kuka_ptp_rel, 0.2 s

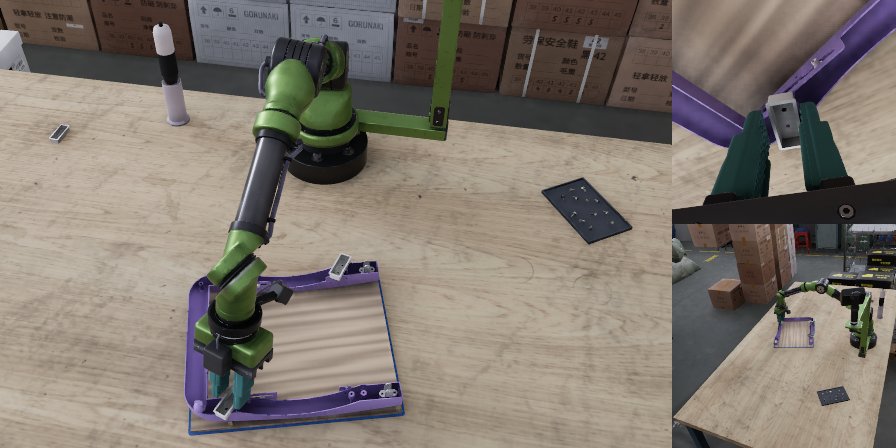R joints -5 53 -8 62 -16 65 1, 595 -15 67, 18 -8 -98, 33 94 -2, 26. Camera 1114 230 961, -69 -13 -71, -18 98 0

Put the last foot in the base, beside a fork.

PTP_REL {A1 0.53, A2 -3.80, A3 -0.56, A4 3.48, A5 -0.09, A6 0.44, A7 -0.06}
GRIP(55.8)
